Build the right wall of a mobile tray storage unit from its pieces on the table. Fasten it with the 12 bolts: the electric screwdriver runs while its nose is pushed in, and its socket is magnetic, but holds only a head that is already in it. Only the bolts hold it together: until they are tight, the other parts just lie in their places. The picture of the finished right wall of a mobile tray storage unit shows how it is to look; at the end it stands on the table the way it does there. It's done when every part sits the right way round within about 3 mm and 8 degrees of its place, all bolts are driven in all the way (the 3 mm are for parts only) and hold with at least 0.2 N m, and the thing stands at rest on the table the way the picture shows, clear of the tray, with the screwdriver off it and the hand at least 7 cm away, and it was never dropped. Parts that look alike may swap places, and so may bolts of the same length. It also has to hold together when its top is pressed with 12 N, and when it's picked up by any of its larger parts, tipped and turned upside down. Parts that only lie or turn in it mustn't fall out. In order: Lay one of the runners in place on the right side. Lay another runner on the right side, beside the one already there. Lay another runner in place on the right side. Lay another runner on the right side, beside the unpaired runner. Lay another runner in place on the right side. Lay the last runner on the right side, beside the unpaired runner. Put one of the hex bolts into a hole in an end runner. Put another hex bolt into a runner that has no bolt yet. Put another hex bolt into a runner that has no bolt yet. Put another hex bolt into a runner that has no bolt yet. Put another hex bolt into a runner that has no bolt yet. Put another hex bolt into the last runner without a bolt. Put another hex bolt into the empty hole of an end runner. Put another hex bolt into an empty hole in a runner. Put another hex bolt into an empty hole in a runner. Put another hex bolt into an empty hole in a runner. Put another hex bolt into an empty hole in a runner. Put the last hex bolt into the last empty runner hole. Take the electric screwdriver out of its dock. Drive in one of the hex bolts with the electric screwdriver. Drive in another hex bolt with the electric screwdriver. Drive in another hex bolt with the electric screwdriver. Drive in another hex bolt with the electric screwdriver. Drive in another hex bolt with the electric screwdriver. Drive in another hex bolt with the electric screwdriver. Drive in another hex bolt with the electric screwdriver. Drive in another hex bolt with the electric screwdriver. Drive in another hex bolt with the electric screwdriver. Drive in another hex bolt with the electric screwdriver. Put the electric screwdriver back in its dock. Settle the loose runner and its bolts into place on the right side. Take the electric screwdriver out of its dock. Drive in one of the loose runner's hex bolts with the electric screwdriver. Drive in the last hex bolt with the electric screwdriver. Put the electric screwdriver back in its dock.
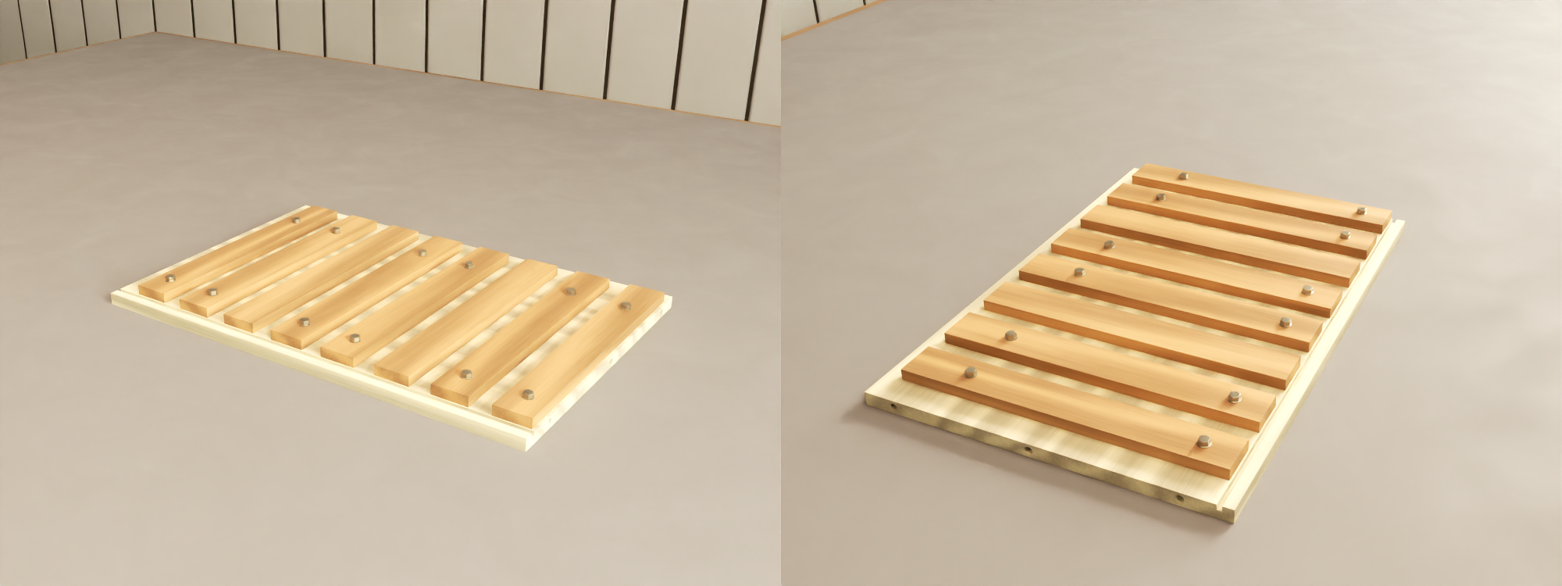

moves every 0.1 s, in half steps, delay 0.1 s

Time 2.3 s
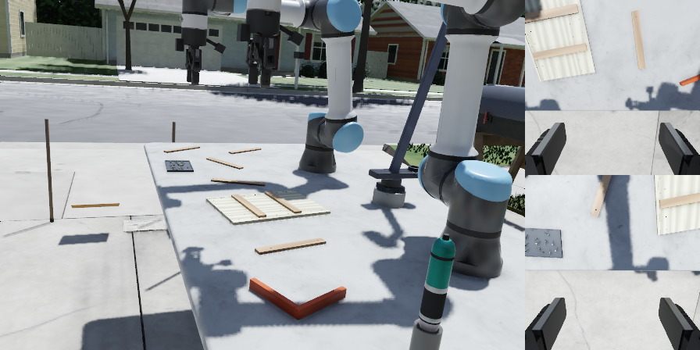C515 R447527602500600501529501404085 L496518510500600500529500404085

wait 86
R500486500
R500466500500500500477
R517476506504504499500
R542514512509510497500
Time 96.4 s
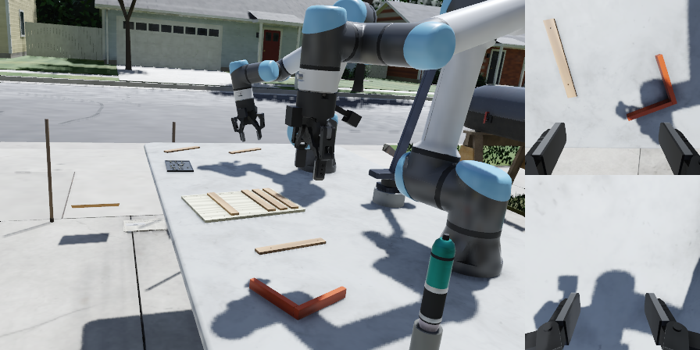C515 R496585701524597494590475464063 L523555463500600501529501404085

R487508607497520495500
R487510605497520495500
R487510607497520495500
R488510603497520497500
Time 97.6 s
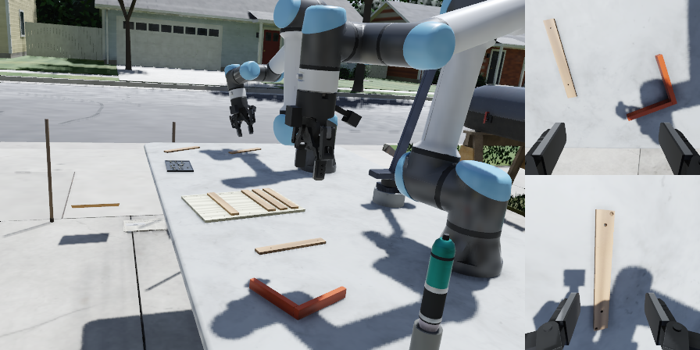C515 R490590752526594477570465438063 L523555463500600501529501404085

hold
R500500500
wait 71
R500500500500500500480
R506504502503502503500
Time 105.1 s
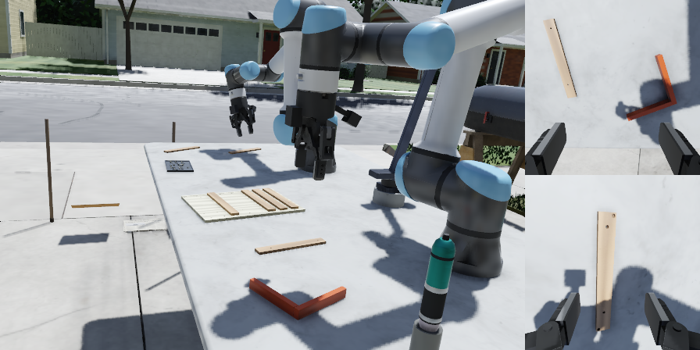C515 R490590752526594477570465438063 L523555463500600501529501404085

R513514506509504511500
R524524510517504520500
R532532512524506524500
R533534515526506525500
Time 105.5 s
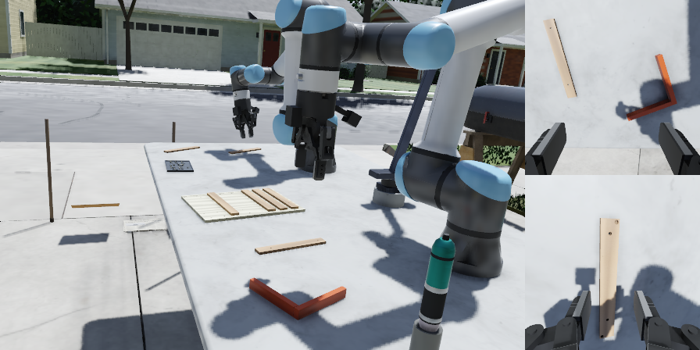C515 R492593754518597483571475434043 L523555463500600501529501404085

R529534514522504522500
R520532509518502516500
R511528506511502510500
R506524502
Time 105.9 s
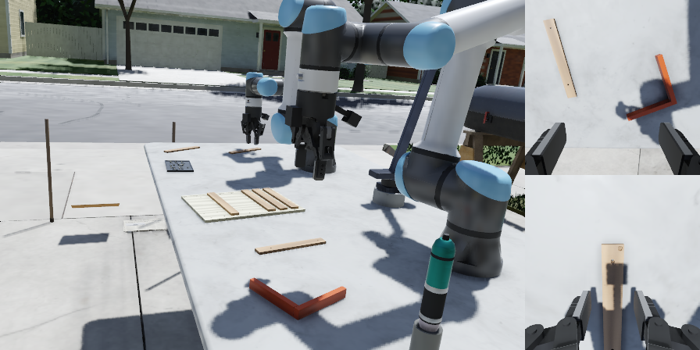C515 R498600756502600497571497430043 L523555463500600501529501404085

R503520499
R500514500
R500508500
R500506500
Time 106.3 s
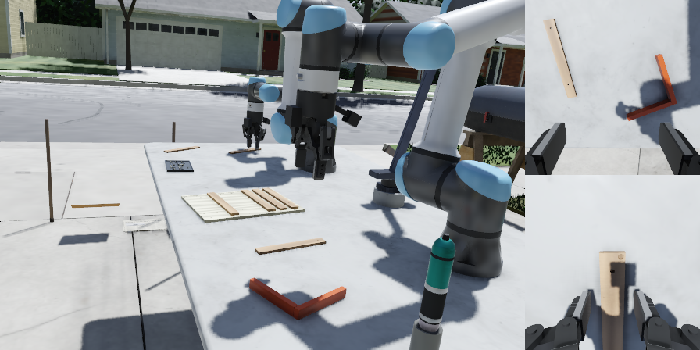C515 R499605757501600499571499429043 L523555463500600501529501404085

R500504500502500501460
R500502500500500500460
R500500500500500500460
R500502500500500500477
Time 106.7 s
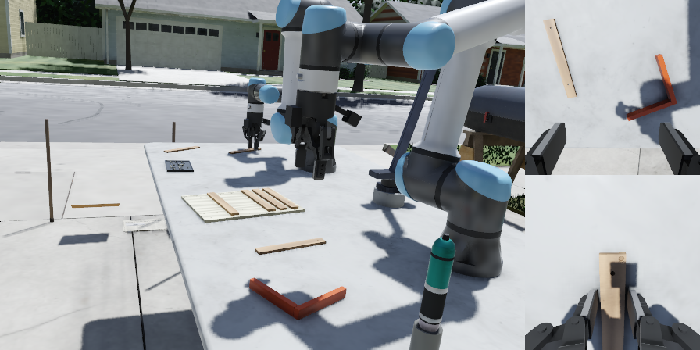C515 R499606757500600500571500429032 L523555463500600501529501404085

hold
hold
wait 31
R500490500 L500488500
R500470500 L500470500
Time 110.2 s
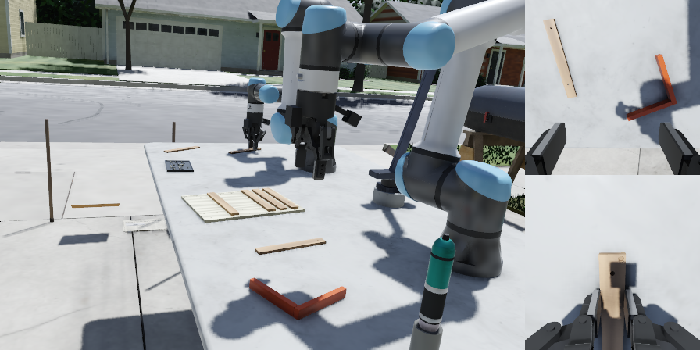C515 R499606757501600500571499429023 L523555463500600501529501404085

R499446489494500498500 L497456516497506503500
R499428470485500495500 L494452544495516509500
R494424448472502489500 L489458572496522513500
R490428425459504483500 L485470592495528515500
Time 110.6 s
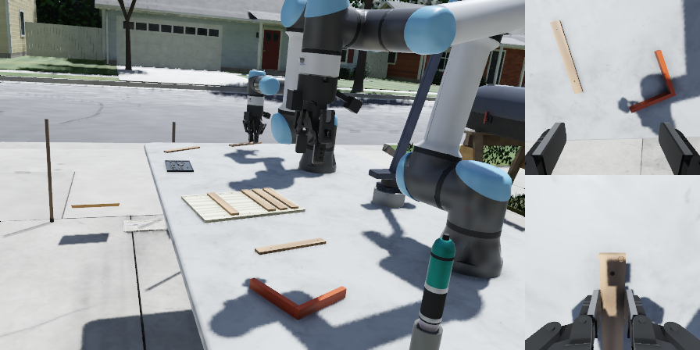C515 R499595754502600495571495429023 L522547467497600499524499403085

R488436412452504478500 L485480600494530517460
R488438406450504473500 L484480602494532519460
R489440404451504469500 L483482604495532522463
R488442406452504466500 L483484604496532520500
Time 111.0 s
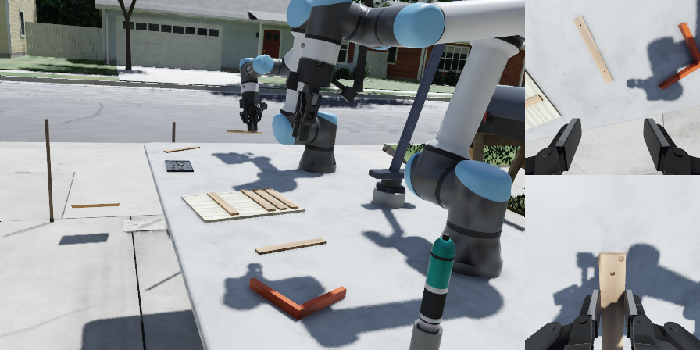C515 R497581736516593466566464433023 L519541488484599496502496400046

R488444406454504460500 L483486604496532520500
R490446402456504454500 L483488604498532520500
R490446402461504452500 L483488604497532522500
R490448402465504447500 L483488606497534522500
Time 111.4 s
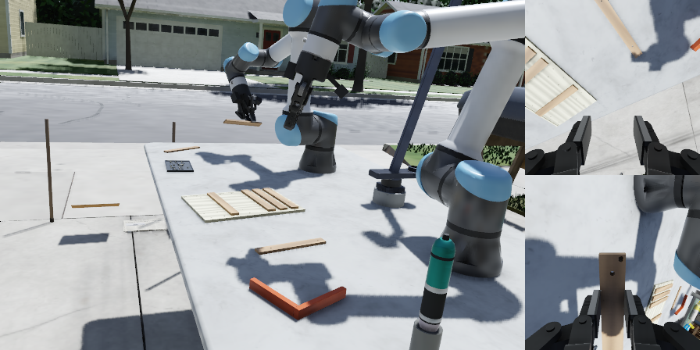C515 R495569715538571440549430448023 L516538510469595497479491403042

R490450402468502443500 L483490604500532521500
R488452400469500440500 L481492603500532521500
R488452401474498437500 L481494603500532521500
R486456401480496433500 L483496604499534523500
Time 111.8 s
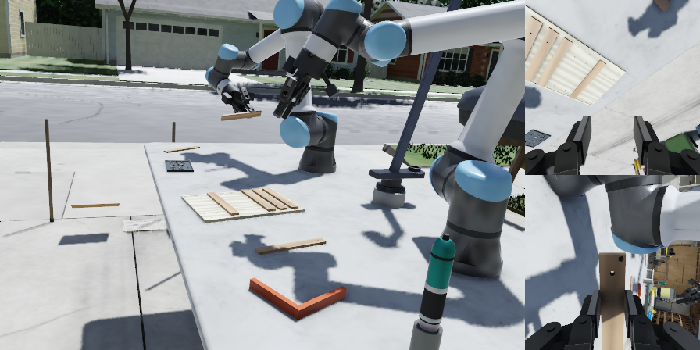C515 R492558694559536428515407466023 L512535533455589504459483411042

R486458401483494429500 L483498606501534523500
R486462401487492429500 L483500606501532521500
R486464401492490428500 L484500608501532521500
R488470408495488431500 L485502605503532524500
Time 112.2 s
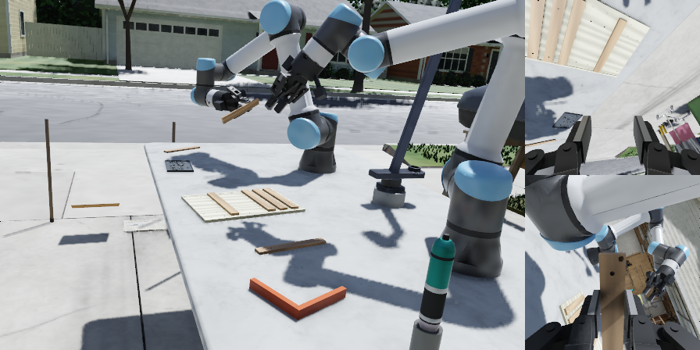C515 R490548672571495430469408475023 L508535556444582515442474423042

R487476418497486436500 L483504606503534524500
R487482431500488448500 L483504606503532522500
R489486444501490456500 L483504606503532522500
R492490460502492467500 L483506604505532523500
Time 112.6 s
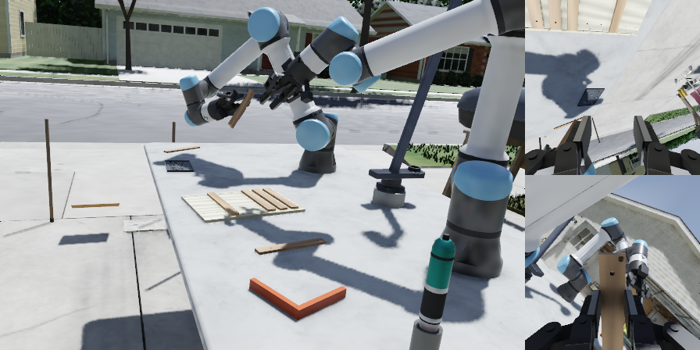C515 R487542654569462438435430471023 L505535580437572529430464438042

R495496471501494477500 L483510604505532523500
R497498482500496485500 L485510605505532525500
R499498491501498492500 L486512603505530523500
R499498496 L485514598506528521500
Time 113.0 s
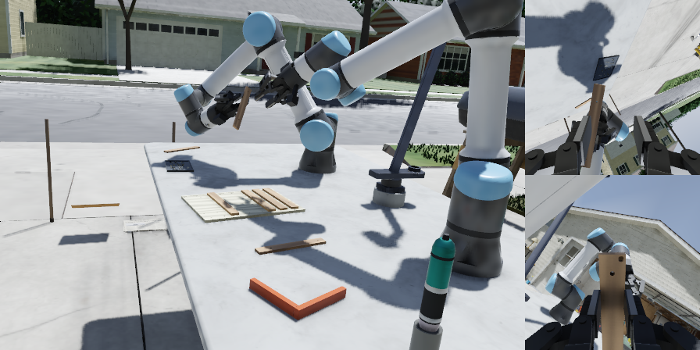C515 R486541648564450441425443466023 L502536602435561546424453455042

L481516584507524519500
L477520564505516512500
L473524546504508508500
L473522531503504503500
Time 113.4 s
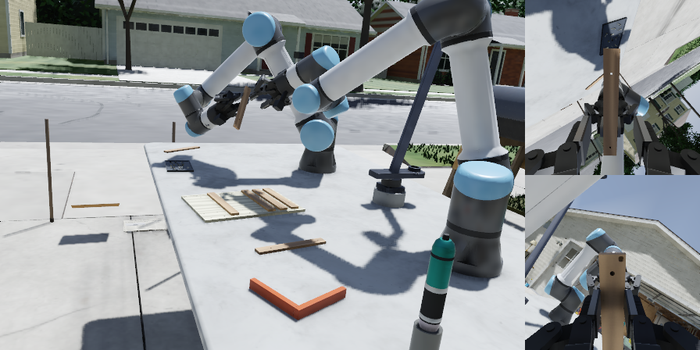C515 R486541647563450441424444466023 L498539620437552558424445466042

L477518520
L484512512
L492508506
hold
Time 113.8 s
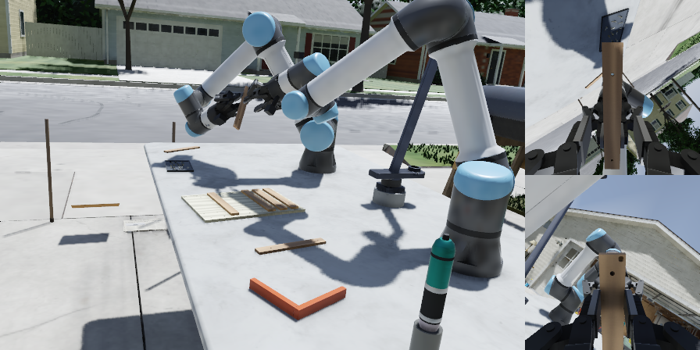C515 R486541647563450441424444466023 L494543626437550559424444466042

hold
hold
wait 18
L497502503
L487508513499500502500
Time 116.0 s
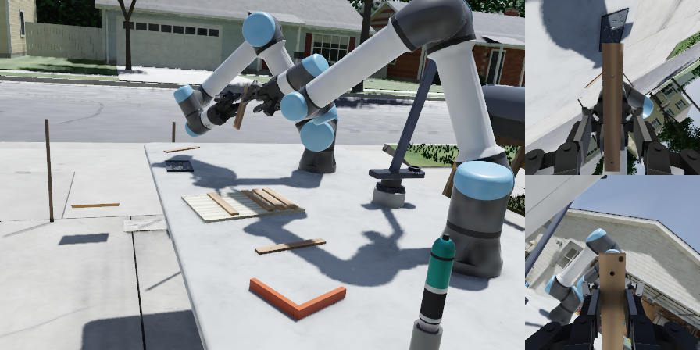C515 R486541647563450441424444466023 L493543626437550559424444466042

L481514521
L480516523501500503500
L483512520
R500500500501500498500 L487510515
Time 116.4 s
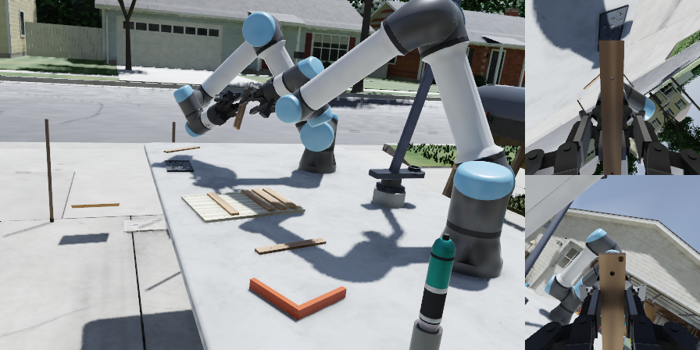C515 R486541647563450441424444466023 L490545630436549559425443466042

L491506508
L494506504
L494502504
hold
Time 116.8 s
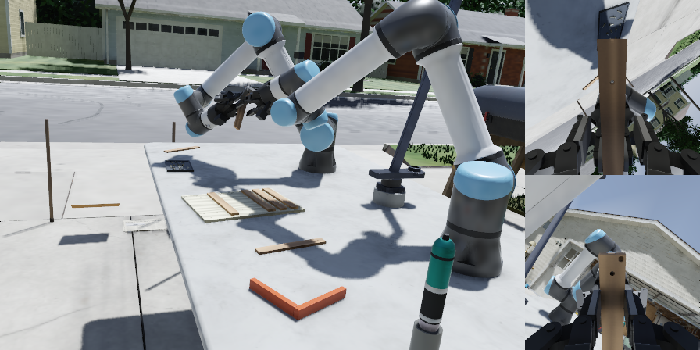C515 R486541647563450441424445466023 L488547632436549559425443466042

L497502501
L499500502500500500481
L500500500
hold
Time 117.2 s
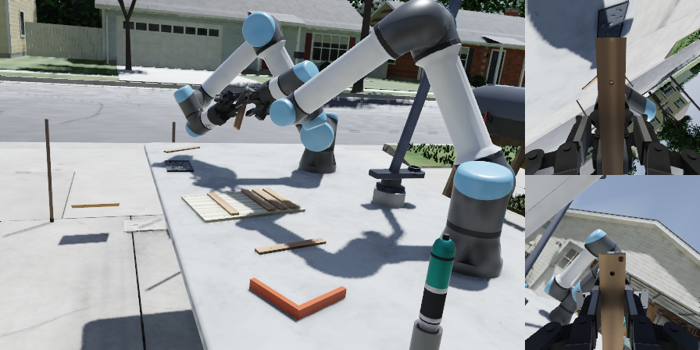C515 R486541647563450441424445466023 L487547633436549559425443466042

hold
L498502499500500500497
hold
R500500500 L500500500500500500496
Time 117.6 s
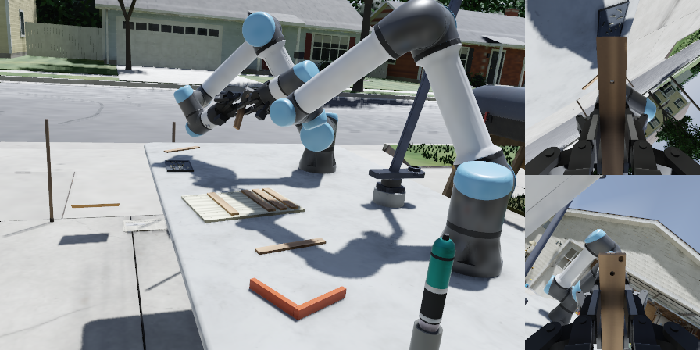C515 R486541647563450441424445466023 L487547633436549560425443466023

L500500500500500500509
hold
hold
hold
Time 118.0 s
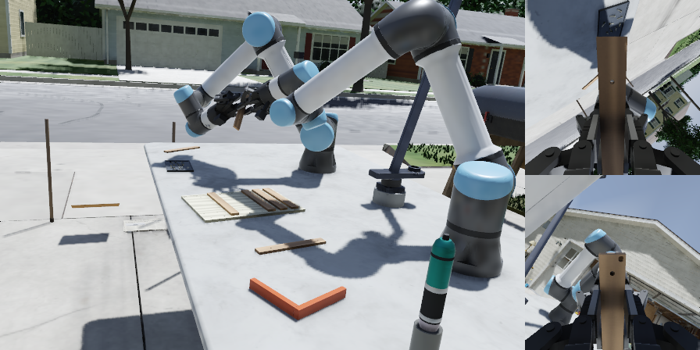C515 R486541647563450441424445466023 L487547633436549560425443466023

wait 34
R500500500500500500519
hold
hold
hold
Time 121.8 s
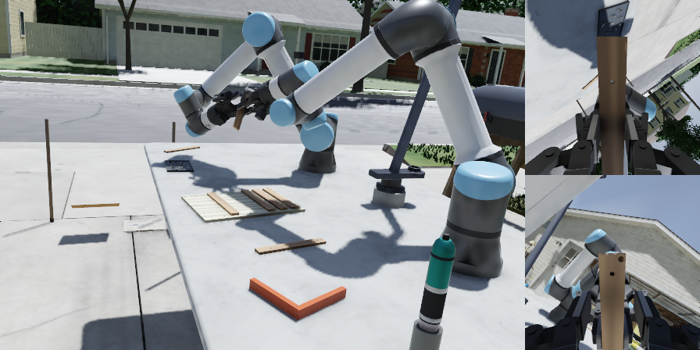C515 R486541647563450441424445466041 L487548633436549560425443466023

hold
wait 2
R491506508
R479516520
R462526538501500504500
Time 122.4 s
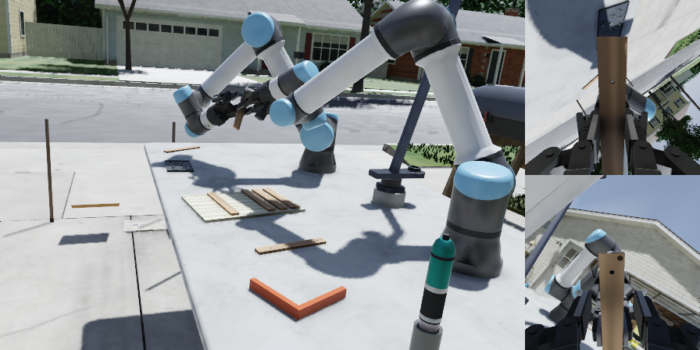C515 R484542648563450441424445466042 L487547633436549560425443466023

R449532553500500513521
R443532566502502528500 L509492492
R442528576503504543500 L521484480
R445522581502502553500 L531484455496496494500
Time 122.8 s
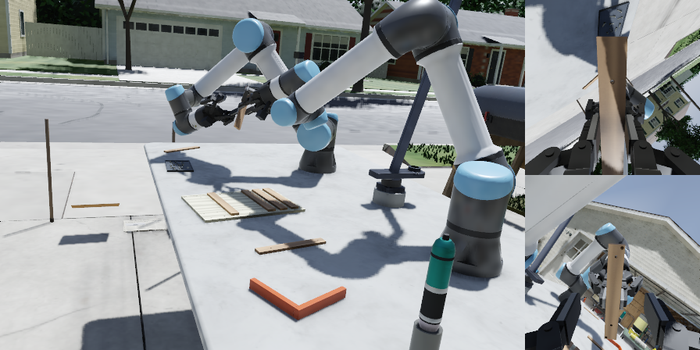C515 R473548661569461440433434466063 L489546631436549560425443466023

R446522583502500558500 L533496431488492486500
R445526585506500561500 L524516413481490475500
R443528585506500559500 L511540407475486467500
R445532581507498557500 L502556408472484464500
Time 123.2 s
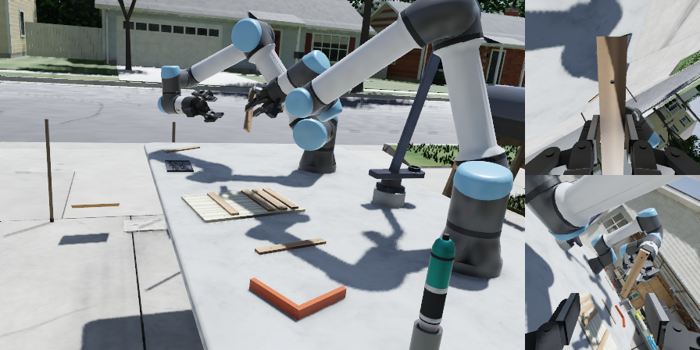C515 R461554679579495438466413464063 L494548616440561551420450466023

R446536583511496556500 L502560408471484461500
R446538581514494555500 L502564410472486462500
R445540581514494555500 L501566412474486462500
R445544581514492553500 L502570415476488463500
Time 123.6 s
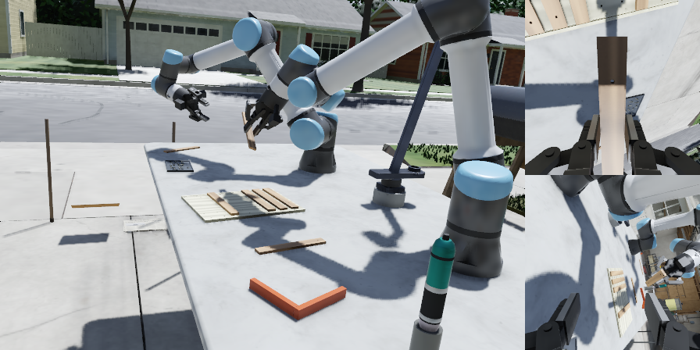C515 R449562697575532442505410457063 L495561596455584531412466466023

R447546580518492550500 L503570419478488465500
R447550580519492550500 L503574419479488466500
R448550578522492549500 L501572425481490467500
R446552575523492545500 L502572429481490467500
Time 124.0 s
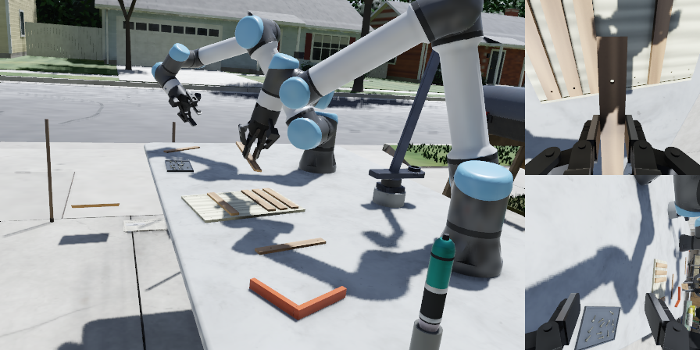C515 R437573714560563451538423448063 L495577578477596514409484462023

R446552575523492545500 L503574432483490469500
R451550568524492542500 L501566444486492477500
R458542558522492535500 L500558460491496482500
R466536548521494528500 L501548477493498489500
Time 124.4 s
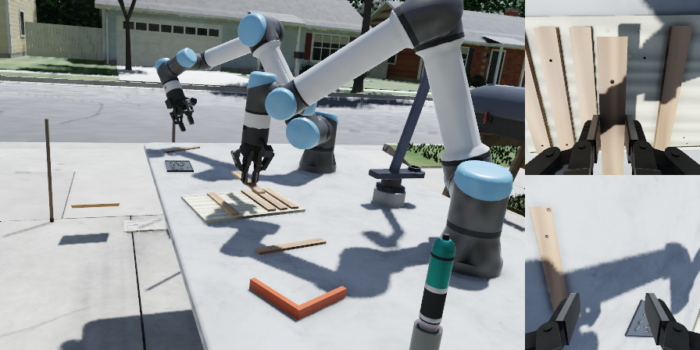C515 R426583730541585466561447440063 L496592565496600503410498457023

R473530539517496524500 L501540492
R480520529513496519500 L500528500
R487514521508498513500 L500522500
R493508510506498508500 L500514500
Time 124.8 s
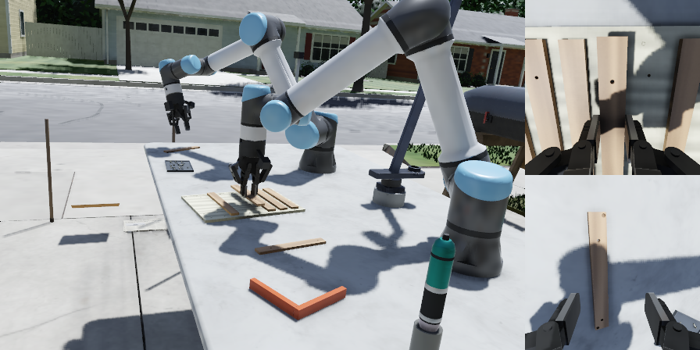C515 R421589738528593476569463438063 L496600563500600500410500457023

L500510500
R500500500 L498506499
L498504499
L500502500
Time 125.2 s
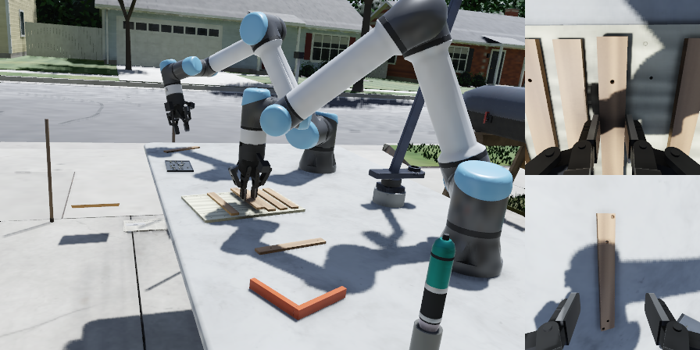C515 R420590739526594478570466438063 L495602563499600500410500457023

hold
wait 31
L499500502
L499502502
L499504502
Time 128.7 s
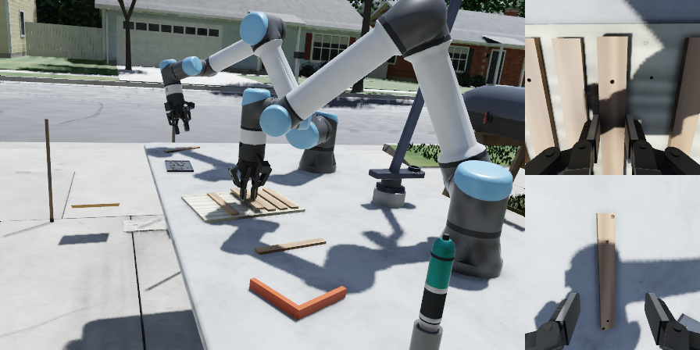C515 R420590739526594478570466438063 L495602563499600500410500457023

L500506500
L500506500
L500506500
L500504500
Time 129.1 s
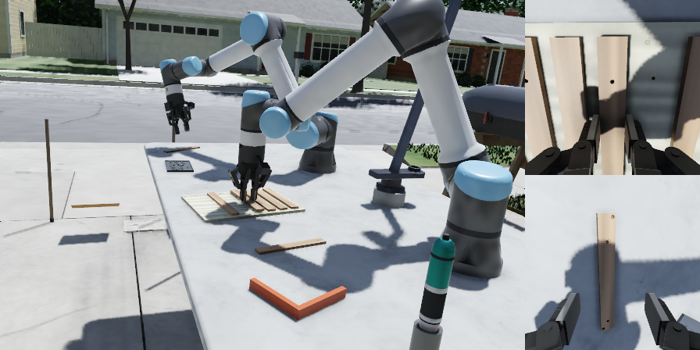C515 R420590739526594478570466438063 L495603563499600500410500457023

L500502500
L500502500
L500504500
hold
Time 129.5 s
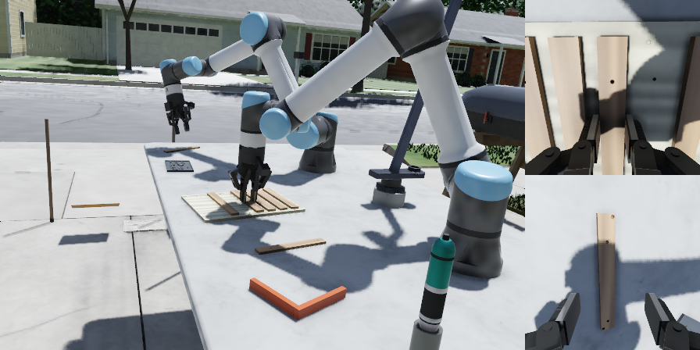C515 R420590739526594478570466438063 L496604563499600501410500456023

L500504500
hold
hold
hold
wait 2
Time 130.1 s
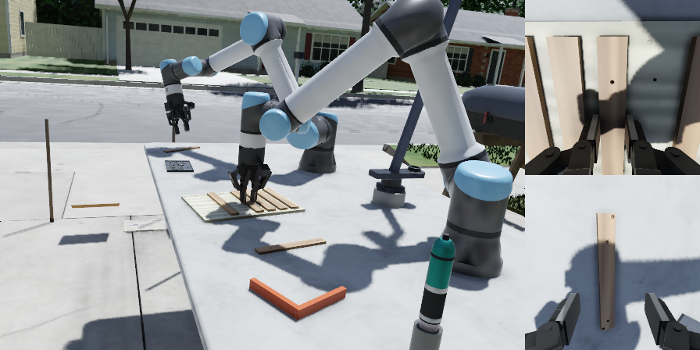C515 R420590739526594478570466438063 L495604563499600500410500456023

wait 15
L500500500499500502514
L500500500499500502504
hold
hold
hold
